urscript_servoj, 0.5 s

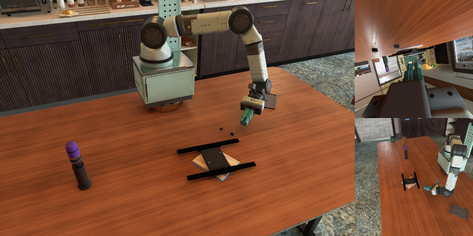R joints -65 75 -5 87 -59 76 -18, 374 244 834, 59 -74 -32, 78 62 2, 6. Camera 1099 -329 1505, -76 28 -59, 35 94 -1
servoj([-1.1293, 1.3046, -0.0881, 1.5171, -1.0305, 1.3218, -0.3169])
rq_move(239)

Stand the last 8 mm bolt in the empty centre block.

servoj([-1.1944, 1.3737, -0.1473, 1.6106, -1.2009, 1.2168, -0.2040])
rq_move(255)
